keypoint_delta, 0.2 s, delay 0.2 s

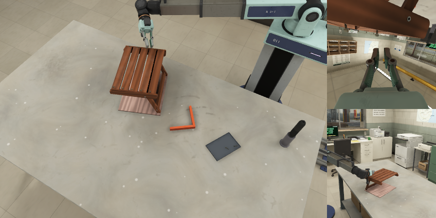R -71 935 1025, 18 30 -94, 95 19 25, 12. Base. Camera 1177, 0 83 55, 100 0 0

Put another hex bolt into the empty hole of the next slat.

R558477425508525509491550522 B500500500
